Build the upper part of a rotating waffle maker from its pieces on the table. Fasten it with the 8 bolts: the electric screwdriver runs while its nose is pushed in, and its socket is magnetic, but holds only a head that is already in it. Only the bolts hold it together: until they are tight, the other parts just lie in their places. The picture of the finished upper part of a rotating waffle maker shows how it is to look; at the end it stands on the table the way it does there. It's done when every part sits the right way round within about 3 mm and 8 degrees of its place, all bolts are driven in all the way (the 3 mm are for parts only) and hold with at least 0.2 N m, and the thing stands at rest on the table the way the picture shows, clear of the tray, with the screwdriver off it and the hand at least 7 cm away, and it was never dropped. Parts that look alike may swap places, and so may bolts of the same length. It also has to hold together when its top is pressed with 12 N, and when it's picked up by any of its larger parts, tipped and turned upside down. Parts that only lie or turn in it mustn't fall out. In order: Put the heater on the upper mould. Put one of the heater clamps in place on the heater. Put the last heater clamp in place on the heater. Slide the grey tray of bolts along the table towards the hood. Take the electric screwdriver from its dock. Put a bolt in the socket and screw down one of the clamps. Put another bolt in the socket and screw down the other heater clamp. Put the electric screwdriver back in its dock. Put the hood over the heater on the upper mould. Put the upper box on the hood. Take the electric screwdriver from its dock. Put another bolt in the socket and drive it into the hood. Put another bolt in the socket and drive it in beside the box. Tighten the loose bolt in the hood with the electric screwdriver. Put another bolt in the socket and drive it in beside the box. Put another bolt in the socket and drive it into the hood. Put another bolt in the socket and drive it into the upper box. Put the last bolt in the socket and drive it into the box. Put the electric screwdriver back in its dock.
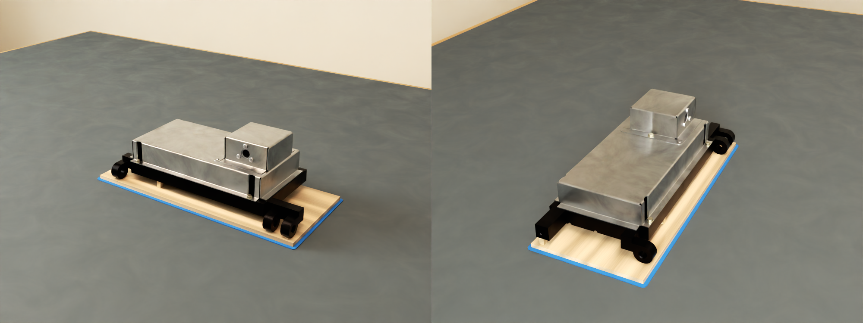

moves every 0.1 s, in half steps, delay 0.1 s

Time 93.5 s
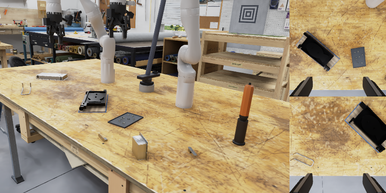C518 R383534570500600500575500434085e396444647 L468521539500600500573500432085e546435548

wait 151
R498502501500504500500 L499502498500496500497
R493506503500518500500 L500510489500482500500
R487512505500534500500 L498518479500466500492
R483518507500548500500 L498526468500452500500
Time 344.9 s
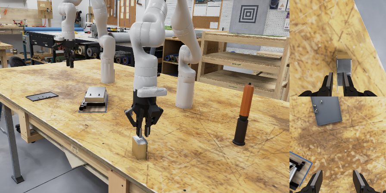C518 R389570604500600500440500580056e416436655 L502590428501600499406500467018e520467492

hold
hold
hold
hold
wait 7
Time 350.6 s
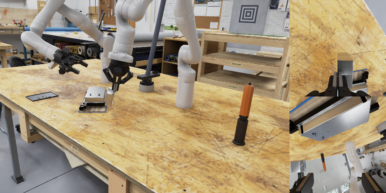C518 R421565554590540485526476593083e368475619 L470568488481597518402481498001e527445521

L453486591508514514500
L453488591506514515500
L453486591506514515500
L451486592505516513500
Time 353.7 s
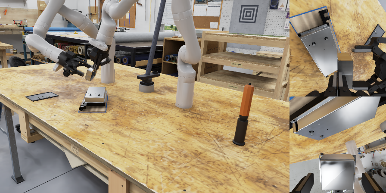C518 R429567552591539484527476593083e369477616 L439560547467589532410460518001e526441537

R520508496
R512504497
hold
hold
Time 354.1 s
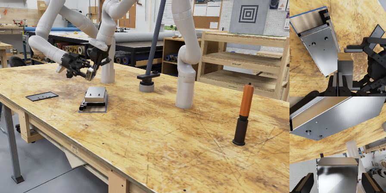C518 R432568552591539484527476593083e369477615 L439560547467589532410460518001e526441537

hold
R500500500500500500460
R500500500500500500460
R500500500500500500460
R500500500500500500460
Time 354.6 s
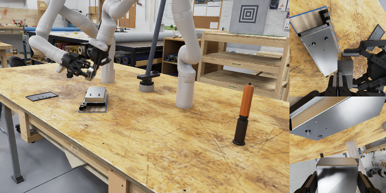C518 R432568552591539484527476593062e369477615 L439560547467589532410460518001e526441537

R500500500500500500490
R500500500500500500490
R500500500500500500490
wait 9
L500498500500500500514
L500498500500500500512
hold
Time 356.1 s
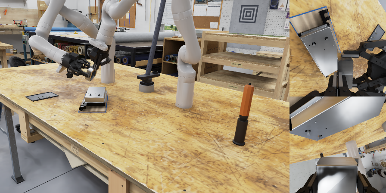C518 R432568552591539484527476593062e369477615 L439560548467589532410460518019e526441538

hold
L500502500
hold
hold
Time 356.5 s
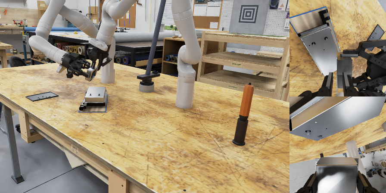C518 R432568552591539484527476593062e369477615 L439560547467589532410460518018e526441537

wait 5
L503492497
L510476492
L515458483
L521448476
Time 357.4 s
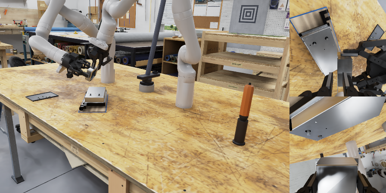C518 R432568552591539484527476593062e369477615 L440558547467589532410460518018e527440538

L533452465
L552470448
R501502497495498504500 L566488434500502500505
R502504495486492514500 L572494429497504499500
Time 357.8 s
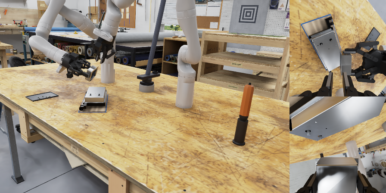C518 R432568552591539484527476593062e369477615 L447548539467589532410460518018e536437540

R506506493473484524500 L573496426495508498504
R506510489461476536500 L574494424493510499500
R508514488456468544500 L575496426490512498504
R507514486453462548500 L577496425490514498500
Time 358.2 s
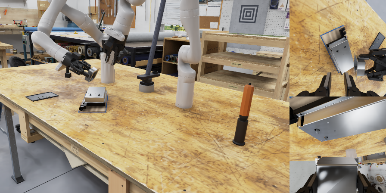C518 R433570550585551486518498598062e374472616 L463547524469590530411461524024e543436540

R507514486455456547500 L575496426490516498505
R507516486459452547500 L576496421490514496500
R506514484461450547500 L573494424490514496505
R506512484465446545500 L574496424490514496500
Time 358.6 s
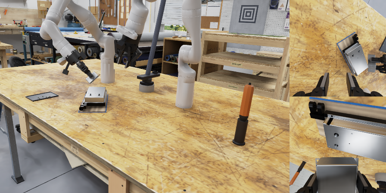C518 R435573547568573489481531593062e385463615 L479546508473592526414464536032e547436540

R507512486468444543500 L578496427490516496505
R509512485471442545500 L580496428490516496500
R507514486475440545500 L583494433490516498505
R507514486481436543500 L583496435490516498500
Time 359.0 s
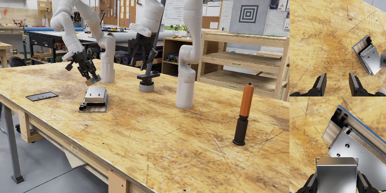C518 R437576544546589493436538566062e397458613 L496544492477595522418469548041e549436537

R505514487485434543500 L585496439490516496505
R505514487489434541500 L589496444491514495500
R506512489493436540500 L593496448490514496505
R504514490497442536500 L596496454490516496500
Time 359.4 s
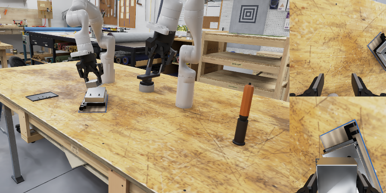C518 R439579541519598497405520522062e411456608 L514543479482597517423475559050e551436535

R503520492501456528500 L597494458491516495504
R501526497502476516500 L599492463491516495500
R500526500502490506500 L602494469491516495500
R500514500 L601494473491516495500
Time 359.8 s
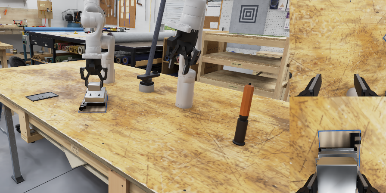C518 R440583539500600500401500490062e420458602 L535542470486598513430481569059e554436533

R502504499500500500500 L604496474491514495500
R500498500 L603496477492514492500
L606494478492514492504
L604496479493516494500
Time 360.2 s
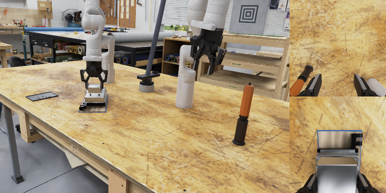C518 R440585539500600500401500488062e421459601 L557541465491599508438488578059e558436533

L606496480491516495500
L604498479493516494496
L601496478492514492500
L590498482493514494500
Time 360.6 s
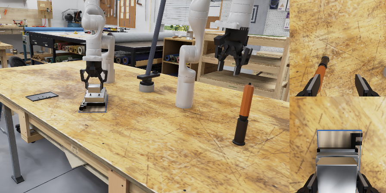C518 R440585539500600500401500489062e420459601 L580540460495600503448495585063e562437530

L573498487494510496500
L550504490497508497500
L529506492498504496500
hold
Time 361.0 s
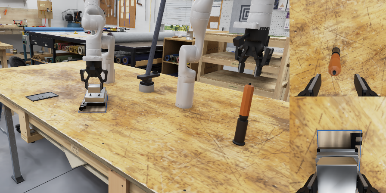C518 R440585539500600500401500489062e420459601 L595540457498600500455499589060e566438527

L503500501
hold
hold
hold
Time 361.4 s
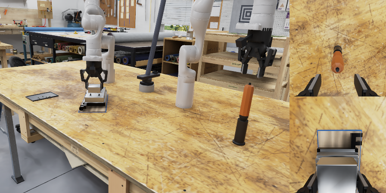C518 R440585539500600500401500489062e420459601 L597540457500600500455500589060e566439526

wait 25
R500502500
R498510505
R498518510
R498520510
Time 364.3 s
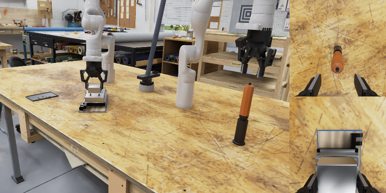C518 R440585540500600500401500489062e420459601 L597540457500600500455500589060e566438526

R500516504
R499514503
R500512500
R500508500
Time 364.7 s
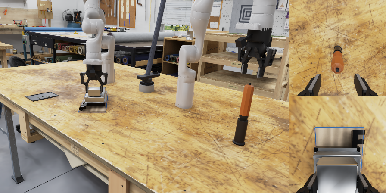C518 R439590541500600500401500489062e420461599 L597540457500600500455500589060e566438526

R500506500
R500504500
R500504500
hold
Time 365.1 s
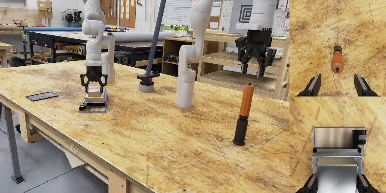C518 R439591541500600500401500489062e420461599 L597540457500600500455500589060e566438526

hold
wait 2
R500502500500500500515
hold
hold
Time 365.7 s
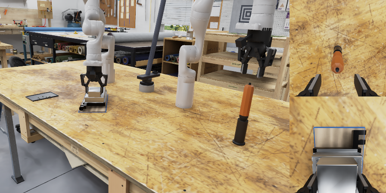C518 R439591541499600499401499488073e421461599 L597540457500600500455500589060e566438526

hold
hold
hold
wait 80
L500512500
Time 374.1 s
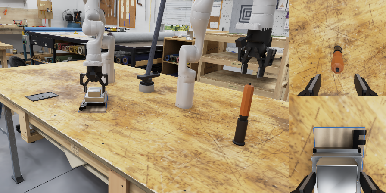C518 R439591541499600500401499488077e421461599 L597540457500600500455500589060e566438526

L500526500
L500538500
L499540498
L500542500
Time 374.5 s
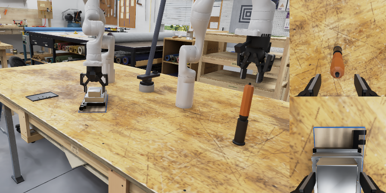C518 R439591541499600500401499488077e421461599 L597546457500600500455500589060e566439525

L501540502
L501536502
L500534500
L499530498
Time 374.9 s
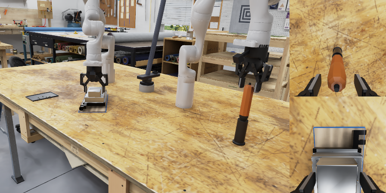C518 R439591541499600500401499488077e421461599 L597555457500600500455500589060e567440521

L498528501
L498516501
L500506500
hold
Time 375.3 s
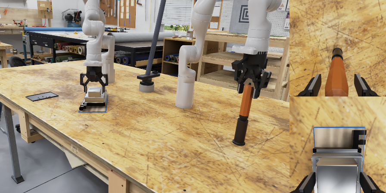C518 R439591541499600500401499488077e421461599 L597559457500600500455500589060e568441520

L500500500500500500460
L500500500500500500460
L500500500500500500460
L500500500500500500460
L500500500500500500463
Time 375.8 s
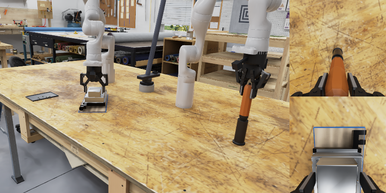C518 R439591541499600500401499488077e421461599 L597559457500600500455500589032e568441520

hold
hold
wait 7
R500494500 L500494500
R500478500 L500478500
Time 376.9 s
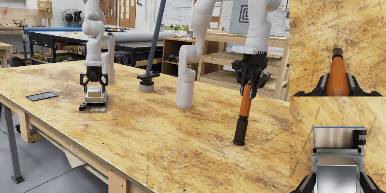C518 R439591541499600500401499488077e421461599 L597559457500600499455500589032e567441520

R494456500 L500452500
R478442505500504500500 L501420497
R458442513502516499500 L497404497498502501500
R434466519502542499500 L487398499498504501500
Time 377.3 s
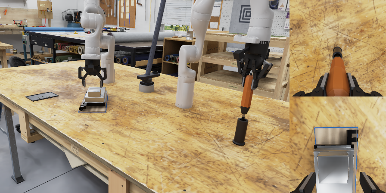C518 R435580542499600500400499493077e419456606 L597545457499600499456500590032e566439525

R416490522500564500477 L471406503500508500500
R413504525500574500500 L440426506500518500500
R420502522499576498466e480492519 L412450508500526500500
R422502521500578500500 L400472509502530499500
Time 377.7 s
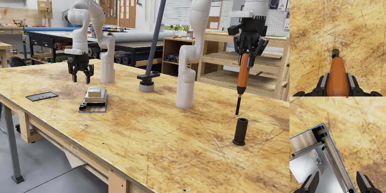C518 R419579546500600500407500537056e417453610 L588530458499600499464500593032e564437531

R422504521500580500486 L398484510500532500500
R429504521500578500500 L394494511501532502500
R425506522500578500490 L394496511500532500500
R427508522500578500500 L394496511500532500500
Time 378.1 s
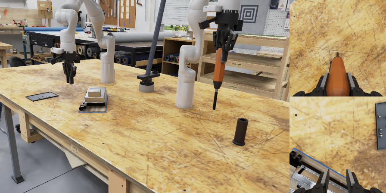C518 R403580550500600500443500582026e414452613 L566528460500600500486500599032e560435538

R424512521500578500497 L395496513501532502500
R428514519500578500500 L395496513501530502500
R426516520503578501500 L397496517501530502500
R428518519502578499500 L396496521500532500500
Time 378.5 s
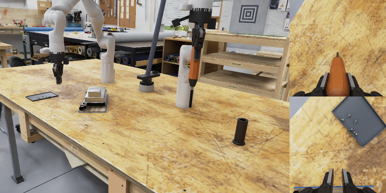C518 R385583555500600500506500600016e411454611 L540527464499600500512500599032e557435540

R428520519500576500500 L400498526500532500500
R432520519501574502500 L401496532500532500500
R442518517501564502500 L405496542501532502500
R455510512498548501500 L406496550501532502500
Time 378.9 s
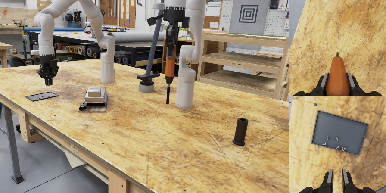C518 R372586559500600501552499586016e409456609 L522527470500600500533500594032e555435540

R469506509500530500500 L410496555501532502500
R486502504500514500500 L409496557498532501500
L412498560498532501500
L418498564500532500500
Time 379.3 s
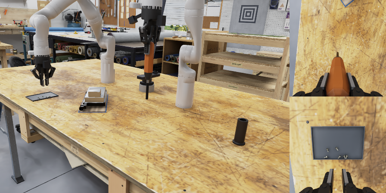C518 R366587561500600500567500574016e407458607 L502527481499600500554501584032e553435541

L424498568503532501500
L427498574501532502500
L432498580501532502500
L436498585500532500500
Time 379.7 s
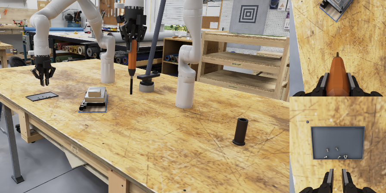C518 R366587561500600500567500574016e407458607 L486527496499600500573501569032e550435542

L441496587500532500500
L446496589500532500500
L453496591501532502500
L459496595501532502500
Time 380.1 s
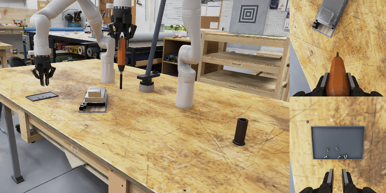C518 R366587561500600500567500574016e407458607 L474527515499600500587501550032e547435543

L465496599500532500500
L469494602502532499500
L472496600502532499500
L478498594501528502500
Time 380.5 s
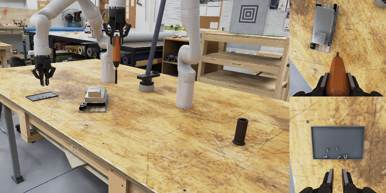C518 R366587561500600500567500574016e407458607 L467526536500600501596500528032e545435544

L481498584501524502500
L489496561500518500500
L496498538502514499500
L500498515
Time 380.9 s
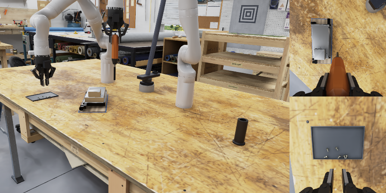C518 R366587561500600500567500574016e407458607 L464526553500600500599500511032e541436545

hold
hold
hold
hold
hold
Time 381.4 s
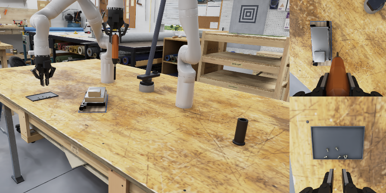C518 R366587561500600500567500574016e407458607 L464526553499600501600500510032e542436545

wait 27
R500504500500502500500
R505516502500510500500
R512530504500520500500
R516544502500528500500
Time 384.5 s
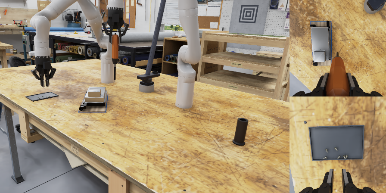C518 R368591561500600500572500569016e407459605 L464526553500600501600500510032e542436545

R512550504501530502500
R510546504500522500500
R506532500500512500500
R500524500
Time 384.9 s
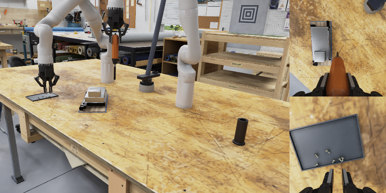C518 R370600562500600501583500556016e408463600 L464526553499600501600500510032e542436545

R502518499
R501510502
R500502500
hold
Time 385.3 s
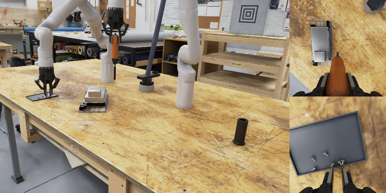C518 R370602562500600501583500556016e408464599 L464526553500600501600500510032e542436545

hold
hold
hold
hold
R500500500
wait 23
R501504497
R503510497
R504514498
R499508503
R494504507
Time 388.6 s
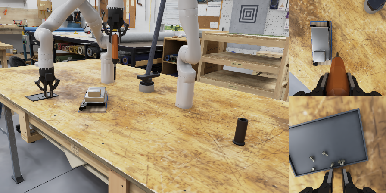C518 R370604561500600501583500556016e407466598 L464526553500600501600500510032e542436545

R491500510
R492500512
R492500512
R494500511
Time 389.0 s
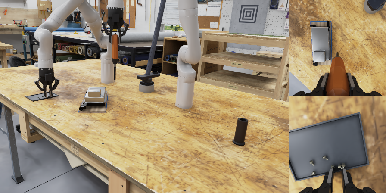C518 R369604563500600501583500556016e406465599 L464526553499600501600500510032e542436545

R494500511
R494500511
R492500512
R492500512
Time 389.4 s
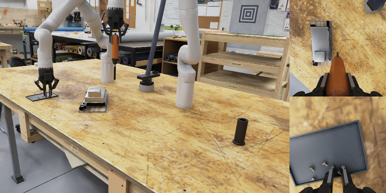C518 R367604566500600501583500556016e405465600 L464526553500600501600500510032e542436545

R490500513
R491500510
R494500511e487496510
R494500511
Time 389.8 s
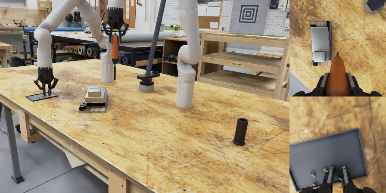C518 R365604568500600501583500556016e403464602 L464526553500600501600500510032e542436545

R492500512
R493500509
R494500511
R492500512
